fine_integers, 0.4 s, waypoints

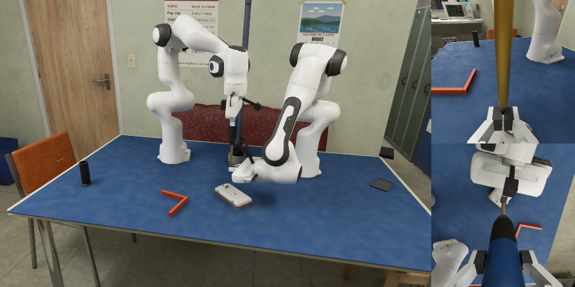R 381 11 350, 0 0 -100, 100 -4 0, 37. L 384 16 138, -25 -96 -13, -97 26 0, 2. Camera 1489 128 681, -92 -16 -36, -18 98 2
38149,1111,34971,22668,21726,-49,3688,38381,1646,13834,10999,-14308,9638,193

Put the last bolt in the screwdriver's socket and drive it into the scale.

38166,1174,34827,27106,15873,115,2690,38331,1599,13933,10981,-14296,9646,312
